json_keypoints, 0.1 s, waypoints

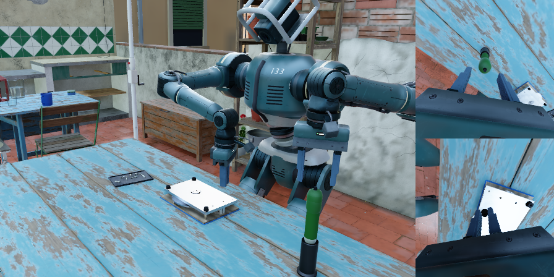R 355 61 83, 0 -1 -100, 86 51 -1, 15. L 437 443 246, 0 0 -100, 50 -87 0, 58. Base. Camera 1112 856 567, -62 -72 -30, -76 65 1
{"right": {"points": [355.6, 61.4, 203.0, 340.1, 51.9, 83.1, 370.1, 69.5, 82.8]}, "left": {"points": [436.5, 442.2, 365.9, 456.2, 408.6, 245.8, 417.3, 476.6, 245.9]}, "base": [0.0, 0.0, 0.000]}

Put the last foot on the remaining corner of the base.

{"right": {"points": [356.4, 91.8, 194.0, 343.7, 84.5, 73.9, 369.4, 99.2, 74.0]}, "left": {"points": [436.4, 442.1, 366.2, 456.3, 408.4, 246.2, 417.3, 476.5, 246.2]}, "base": [-0.3, 0.4, 0.000]}
